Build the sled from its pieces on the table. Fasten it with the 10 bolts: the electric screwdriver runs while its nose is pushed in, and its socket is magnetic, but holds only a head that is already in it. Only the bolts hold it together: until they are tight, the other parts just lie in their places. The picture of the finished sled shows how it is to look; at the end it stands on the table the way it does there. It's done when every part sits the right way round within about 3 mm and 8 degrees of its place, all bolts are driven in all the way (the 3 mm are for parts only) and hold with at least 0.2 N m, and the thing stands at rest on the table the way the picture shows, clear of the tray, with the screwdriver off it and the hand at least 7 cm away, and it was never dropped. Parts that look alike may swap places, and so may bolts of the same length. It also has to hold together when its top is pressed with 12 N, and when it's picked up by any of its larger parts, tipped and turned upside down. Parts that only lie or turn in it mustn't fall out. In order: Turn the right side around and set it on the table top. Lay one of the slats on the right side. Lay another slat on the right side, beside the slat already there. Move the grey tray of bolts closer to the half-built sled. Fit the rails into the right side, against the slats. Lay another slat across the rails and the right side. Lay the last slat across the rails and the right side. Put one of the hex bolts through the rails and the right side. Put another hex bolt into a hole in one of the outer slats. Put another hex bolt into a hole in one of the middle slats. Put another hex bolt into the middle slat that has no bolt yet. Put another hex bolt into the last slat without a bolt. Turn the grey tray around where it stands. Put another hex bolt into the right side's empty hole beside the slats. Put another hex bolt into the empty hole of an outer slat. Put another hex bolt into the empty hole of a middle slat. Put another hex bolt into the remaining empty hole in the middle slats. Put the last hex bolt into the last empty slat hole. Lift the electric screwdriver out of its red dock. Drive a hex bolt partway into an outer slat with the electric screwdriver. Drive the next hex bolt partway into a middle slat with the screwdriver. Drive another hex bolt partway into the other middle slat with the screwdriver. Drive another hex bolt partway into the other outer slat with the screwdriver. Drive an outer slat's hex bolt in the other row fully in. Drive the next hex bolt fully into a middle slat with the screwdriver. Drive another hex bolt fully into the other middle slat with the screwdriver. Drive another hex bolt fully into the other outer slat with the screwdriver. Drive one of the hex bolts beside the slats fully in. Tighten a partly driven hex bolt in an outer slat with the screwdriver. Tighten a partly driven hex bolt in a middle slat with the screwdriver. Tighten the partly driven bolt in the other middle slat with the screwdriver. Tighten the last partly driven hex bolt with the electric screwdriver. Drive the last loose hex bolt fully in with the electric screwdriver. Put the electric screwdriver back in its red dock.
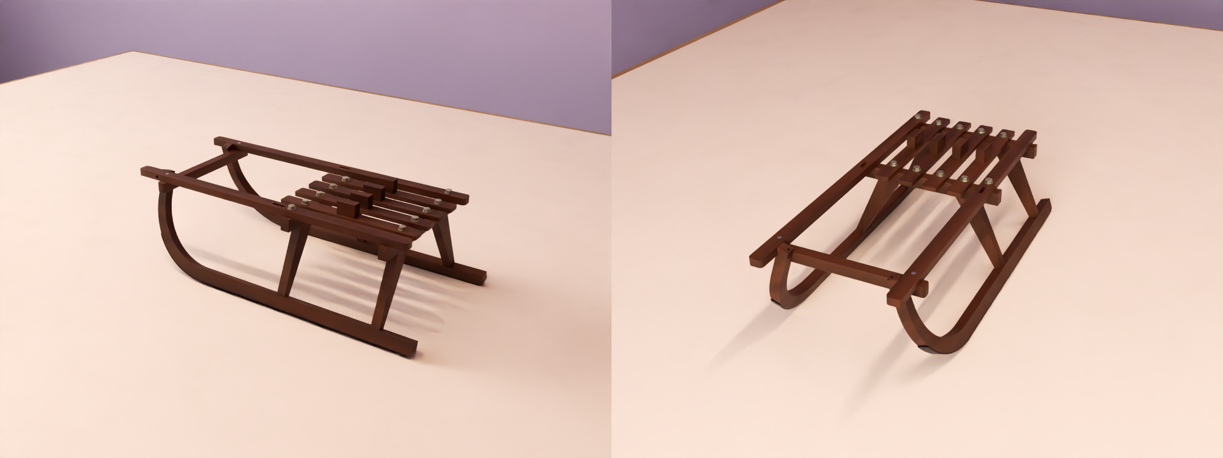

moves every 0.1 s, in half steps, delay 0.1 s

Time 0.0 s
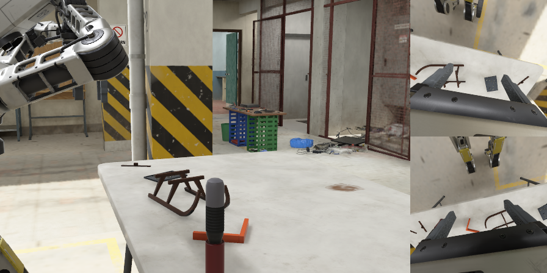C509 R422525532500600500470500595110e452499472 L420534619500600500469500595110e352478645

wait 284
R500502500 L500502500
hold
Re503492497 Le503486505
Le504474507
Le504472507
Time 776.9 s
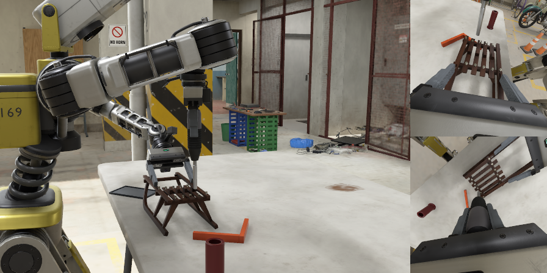C509 R497551538501600500504500600037e507494466 L482591565529552420406500466103e408537644

R485508501
R487510501
R492510500
hold
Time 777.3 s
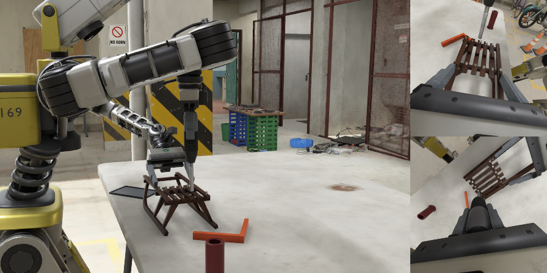C509 R494553537501600500504500600037e507495466 L482591565529552420406500466103e408537644

hold
hold
hold
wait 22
R500502502
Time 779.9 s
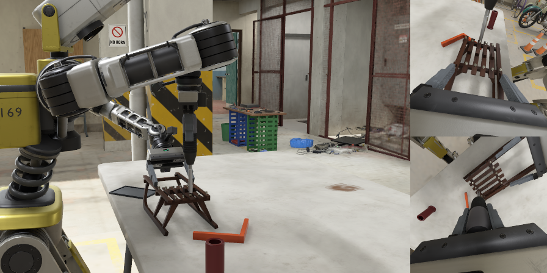C509 R494553537501600500504500600037e507495466 L482591565529552420406500466103e408537644

R500504502
R500504500500500502500
R500502500
R502502500
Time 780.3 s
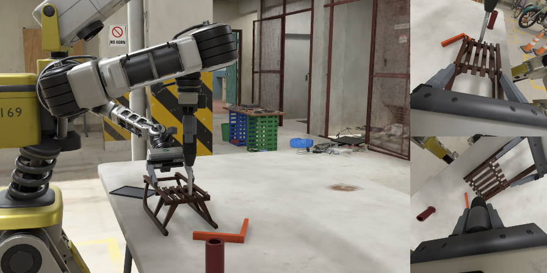C509 R494554537500600500504500600037e507496466 L482591565529552420406500466103e408537644

hold
hold
hold
R500504500502500499500
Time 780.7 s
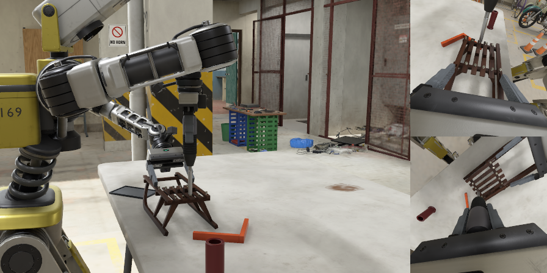C509 R494554537500600500504500600037e507496467 L482591565529552420406500466103e408537644

hold
R501502502500500498500
hold
R500502502502500499500
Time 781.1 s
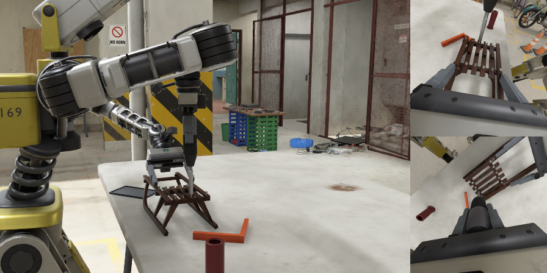C509 R494555537502600500504500600037e507496467 L482591565529552420406500466103e408537644

hold
hold
R501502502502500500500
hold
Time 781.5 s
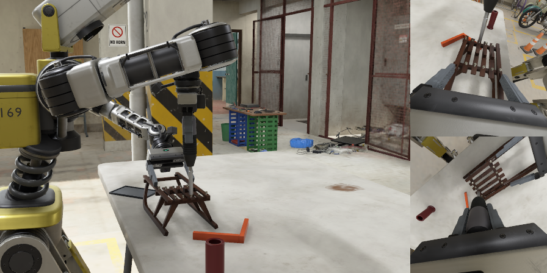C509 R494555537502600500504500600037e507496467 L482591565529552420406500466103e408537644

hold
hold
hold
hold
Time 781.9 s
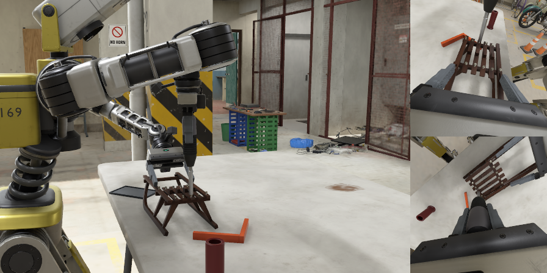C509 R494555537502600500504500600037e507496467 L482591565529552420406500466103e408537644

hold
hold
hold
hold
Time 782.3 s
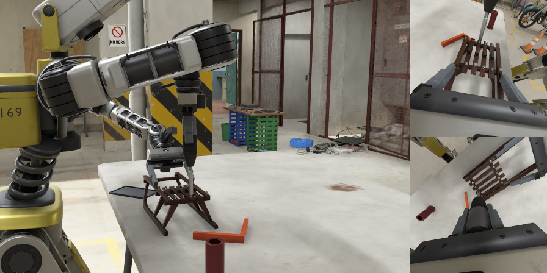C509 R494555537502600500504500600037e507496467 L482591565529552420406500466103e408537644

hold
hold
hold
hold
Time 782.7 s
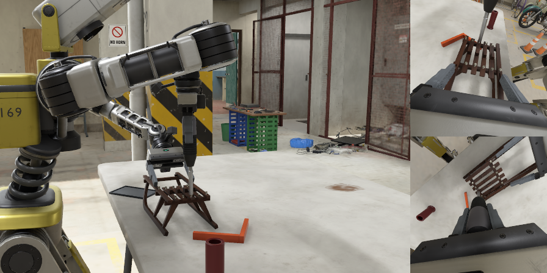C509 R494555537502600500504500600037e507496467 L482591565529552420406500466103e408537644

hold
hold
hold
hold
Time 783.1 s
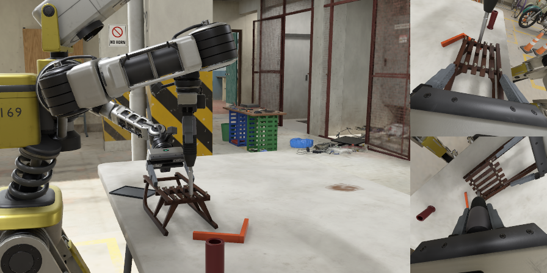C509 R494555537502600500504500600037e507496467 L482591565529552420406500466103e408537644

hold
hold
hold
hold
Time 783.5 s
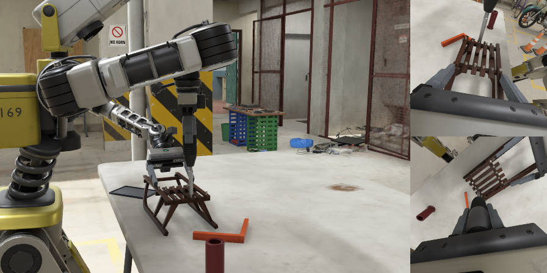C509 R494555537502600500504500600037e507496467 L482591565529552420406500466103e408537644

hold
hold
hold
hold
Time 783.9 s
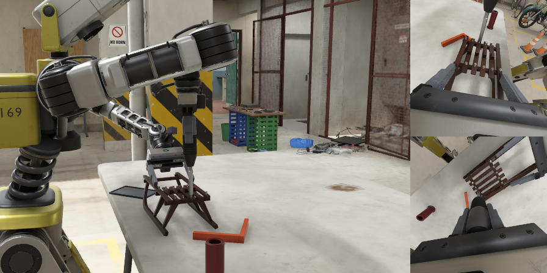C509 R494555537502600500504500600037e507496467 L482591565529552420406500466103e408537644

hold
hold
hold
hold
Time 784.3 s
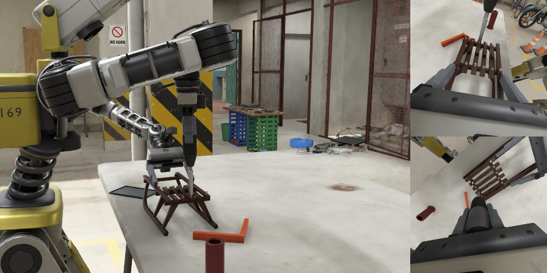C509 R494555537502600500504500600037e507496467 L482591565529552420406500466103e408537644

R501502502504500501500
hold
hold
R501502502502500500500
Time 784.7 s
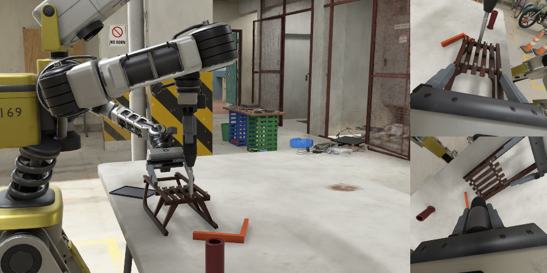C509 R494555537502600501504499600037e507496466 L482591565529552420406500466103e408537644

hold
hold
hold
hold
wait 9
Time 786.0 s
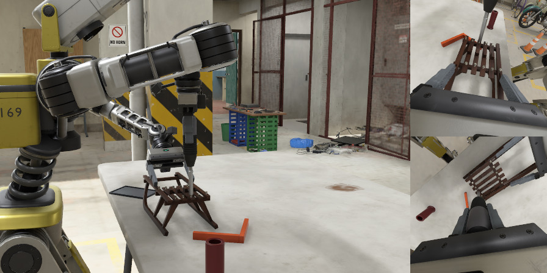C509 R494555537502600500504500600037e507496466 L482591565529552420406500466103e408537644

hold
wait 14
R500500502502500499500
hold
R501502502
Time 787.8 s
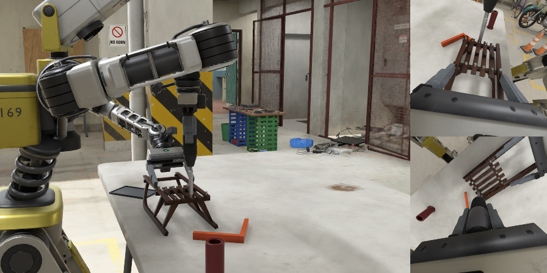C509 R494555537502600500504499600037e507496466 L482591565529552420406500466103e408537644

hold
R501504502502500500500
hold
hold
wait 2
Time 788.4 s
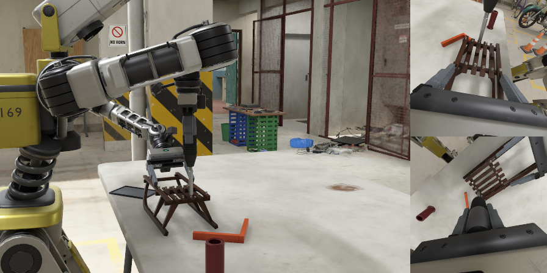C509 R494555537502600500504500600037e507496466 L482591565529552420406500466103e408537644

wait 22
R501506502
R501508502
R501508502
R500510502
R500510500
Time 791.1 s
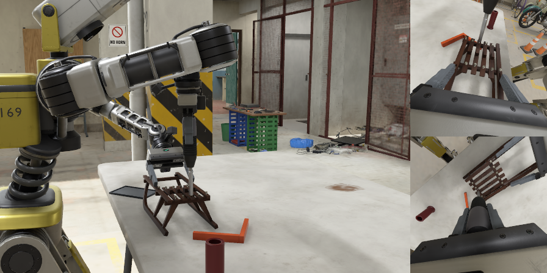C509 R494556538502600501504499600037e507496467 L482591565529552420406500466103e408537644

R500508500
hold
hold
hold
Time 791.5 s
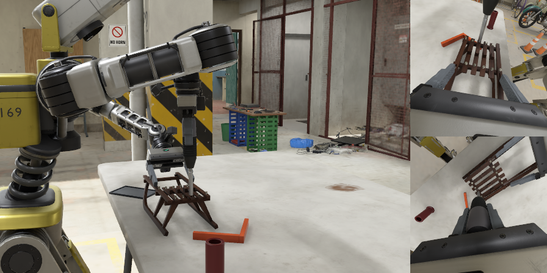C509 R494556537503600501504499600037e507496466 L482591565529552420406500466103e408537644

hold
hold
hold
hold
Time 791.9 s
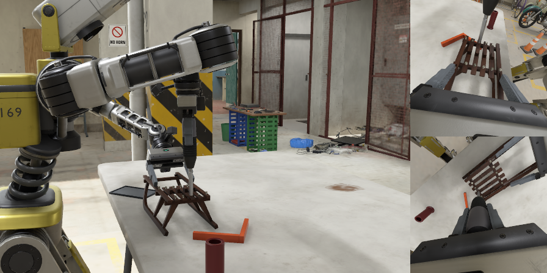C509 R494556537503600501504499600037e507496466 L482591565529552420406500466103e408537644

hold
hold
hold
hold
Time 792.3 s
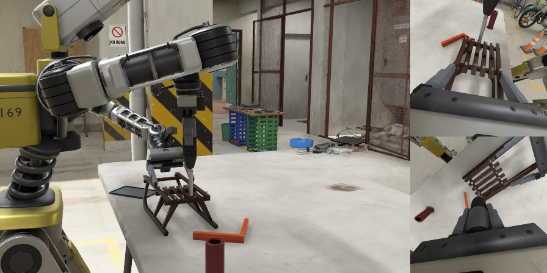C509 R494556537503600501504499600037e507496466 L482591565529552420406500466103e408537644

hold
hold
hold
hold
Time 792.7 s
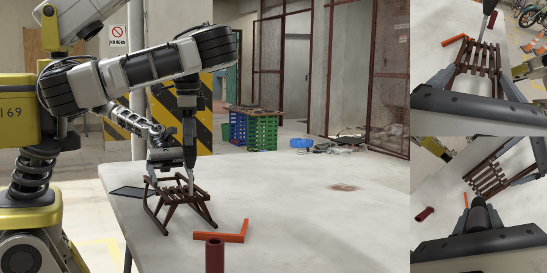C509 R494556537503600501504499600037e507496466 L482591565529552420406500466103e408537644

hold
hold
hold
hold
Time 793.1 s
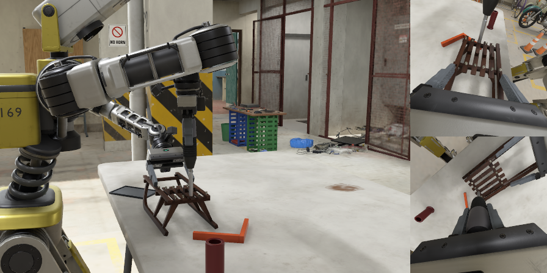C509 R494556537503600501504499600037e507496466 L482591565529552420406500466103e408537644

hold
hold
hold
hold
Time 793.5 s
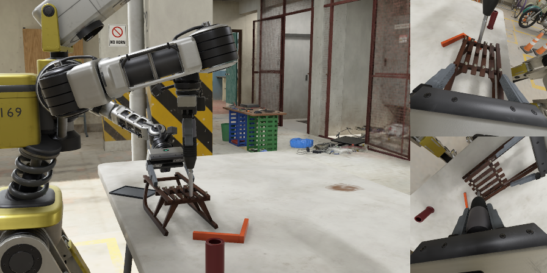C509 R494556537503600501504499600037e507496466 L482591565529552420406500466103e408537644

hold
hold
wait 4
R502502500
R502492500
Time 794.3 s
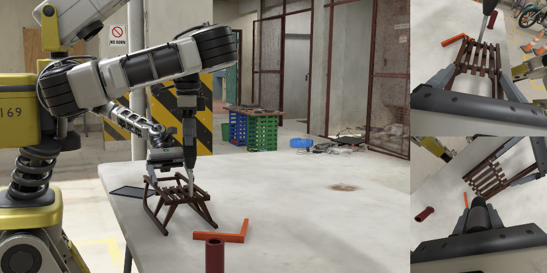C509 R494556537503600501504499600037e507496466 L482591565529552420406500466103e408537644

R502482500
R500478502
R496478501
R485486494498500501500
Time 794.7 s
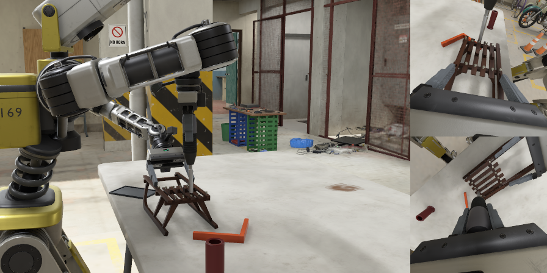C509 R494553538502600501504498600037e507495466 L482591565529552420406500466103e408537644

R478494490
R479502493500500502500
R485506494
hold
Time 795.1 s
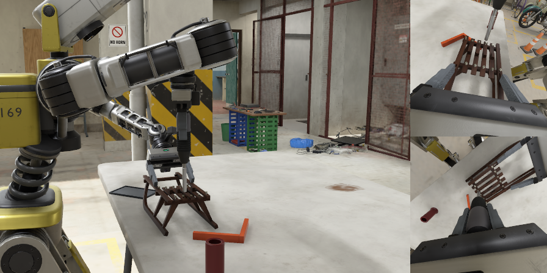C509 R489553536501600501504499600037e507495466 L482591565529552420406500466103e408537644

R500502500
hold
hold
hold
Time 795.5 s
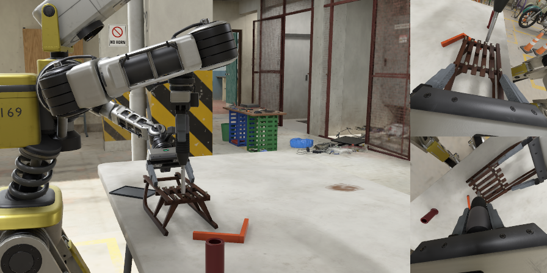C509 R489553536501600501504499600037e507495466 L482591565529552420406500466103e408537644

hold
hold
hold
hold
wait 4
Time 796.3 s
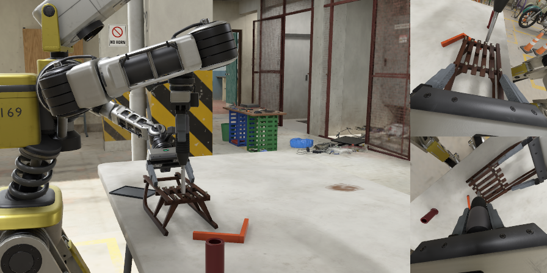C509 R489553536501600501504499600037e507495466 L482591565529552420406500466103e408537644

hold
hold
hold
hold
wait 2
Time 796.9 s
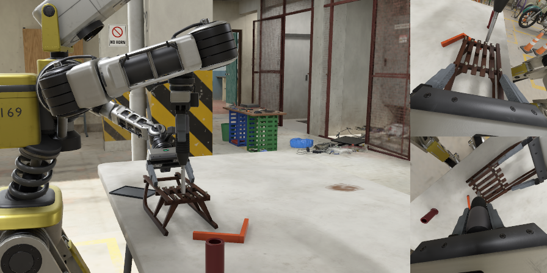C509 R489553536501600501504499600037e507495466 L482591565529552420406500466103e408537644

hold
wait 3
R500500500
R500502500498500500500
R500504500
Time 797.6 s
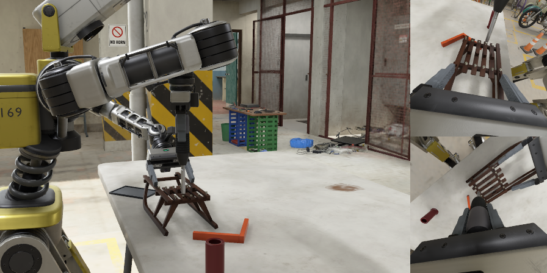C509 R489553536501600501504499600037e507495466 L482591565529552420406500466103e408537644

R500504502
R500502500
R500502500e498496500
hold
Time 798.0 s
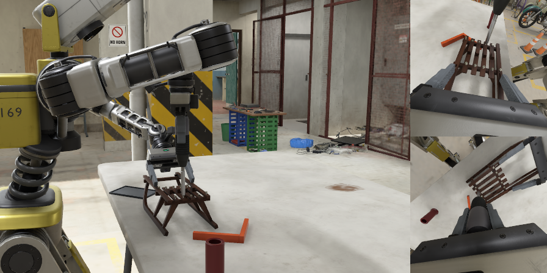C509 R489554536501600500504500600037e507495466 L482591565529552420406500466103e408537644

hold
hold
hold
R500502500500500500500
hold
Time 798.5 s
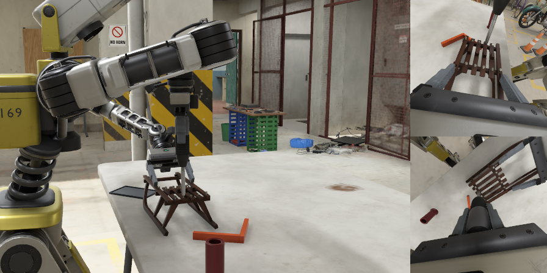C509 R489555536502600500504500600037e507495466 L482591565529552420406500466103e408537644

R500504500
R502506500
R502508500
R502510500
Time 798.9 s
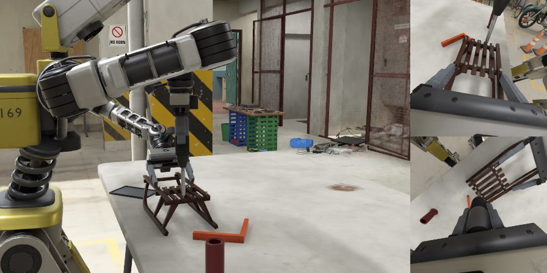C509 R489555536502600500504500600037e507495466 L482591565529552420406500466103e408537644

R500510500
R500510500
hold
hold
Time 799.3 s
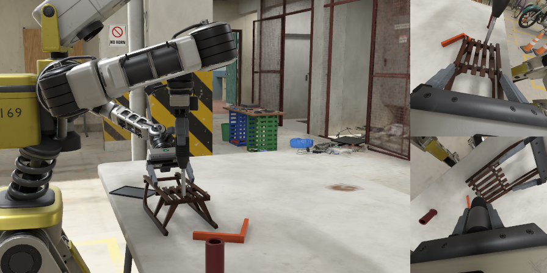C509 R489556536502600501504499600037e507495466 L482591565529552420406500466103e408537644

R502506500
hold
hold
hold
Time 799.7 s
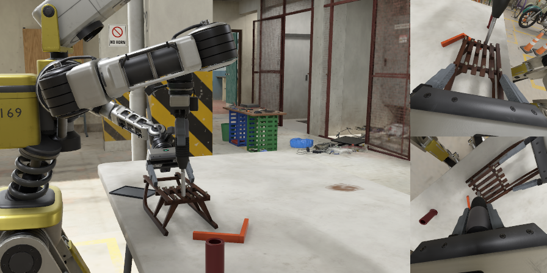C509 R489556536502600500504500600037e507496466 L482591565529552420406500466103e408537644

hold
hold
hold
hold
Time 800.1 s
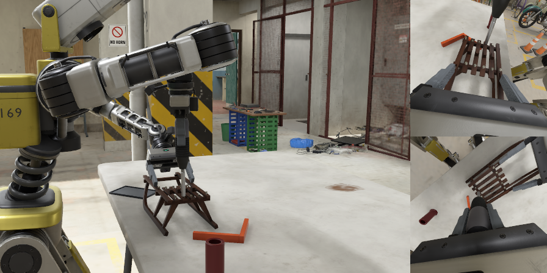C509 R489556536502600500504500600037e507496466 L482591565529552420406500466103e408537644

hold
hold
hold
hold
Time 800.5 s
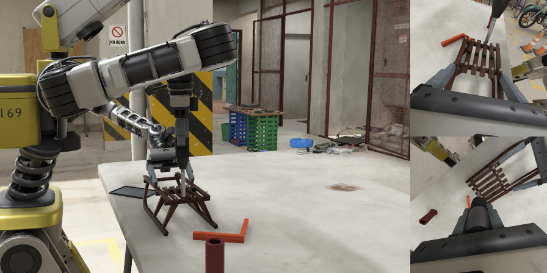C509 R489556536501600500504500600037e507496466 L482591565529552420406500466103e408537644

hold
hold
hold
hold
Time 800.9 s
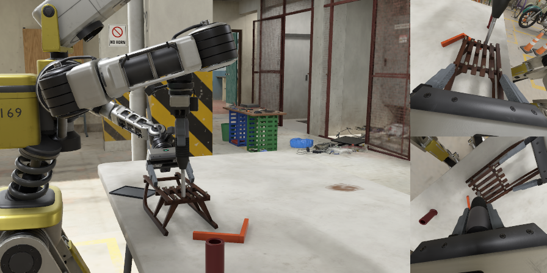C509 R489556536501600500504500600037e507496466 L482591565529552420406500466103e408537644

hold
hold
hold
hold
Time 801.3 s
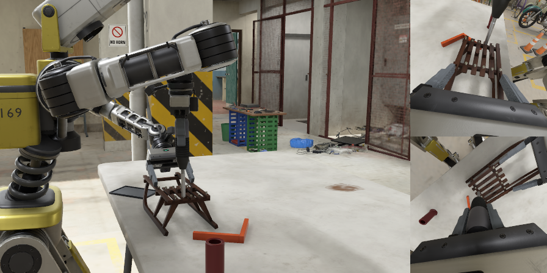C509 R489556536501600500504500600037e507496466 L482591565529552420406500466103e408537644

hold
hold
hold
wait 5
R502494500
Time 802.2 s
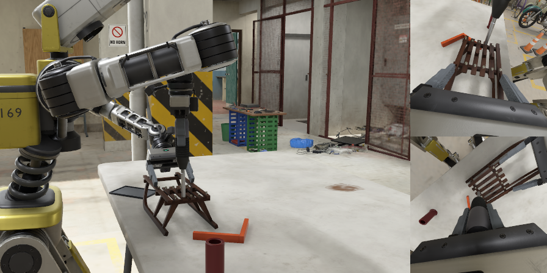C509 R489556536501600500504500600037e507496466 L482591565529552420406500466103e408537644

R502484499
R502478500
R500476500
R486484497
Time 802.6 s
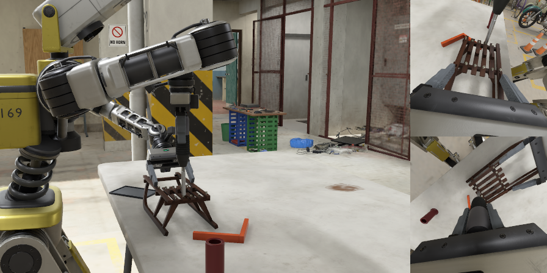C509 R489554536501600500504500600037e507495466 L482591565529552420406500466103e408537644

R475494492
R477502492500500502500
R484506496
R492504498
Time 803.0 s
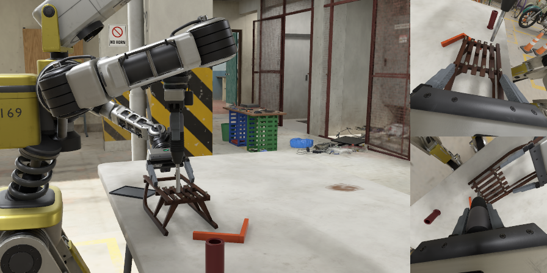C509 R485552534501600500504500600037e506494465 L482591565529552420406500466103e408537644

hold
hold
hold
hold
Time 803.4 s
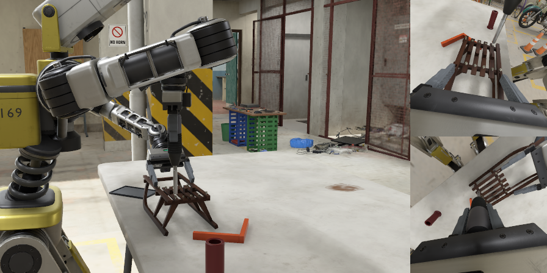C509 R484553534500600500504500600037e507494466 L482591565529552420406500466103e408537644

hold
hold
hold
hold
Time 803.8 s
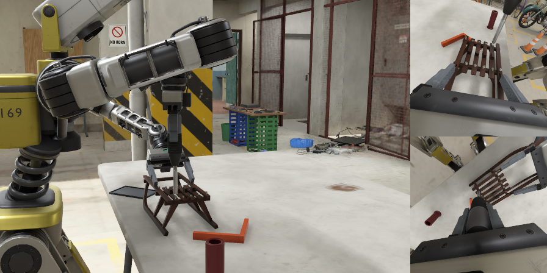C509 R484553534500600500504500600037e507494466 L482591565529552420406500466103e408537644

hold
hold
hold
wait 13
R500500500502500500500
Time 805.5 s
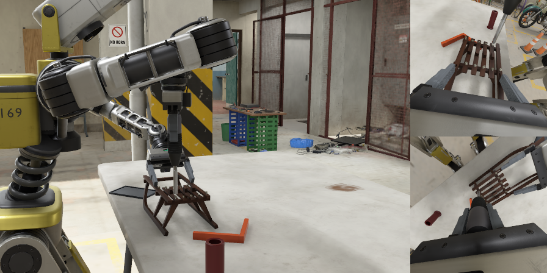C509 R484553534500600500504500600037e507494466 L482591565529552420406500466103e408537644

hold
R500500500
R501502502
R501504502
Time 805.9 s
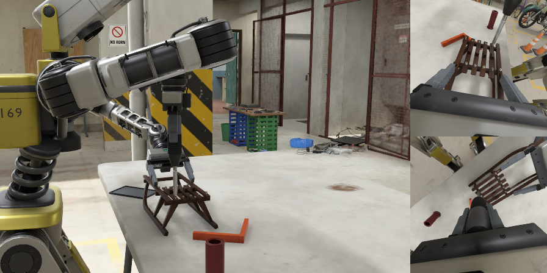C509 R484554534500600501504499600037e507494465 L482591565529552420406500466103e408537644

R500502500
R500502500
R500502500
R500502500
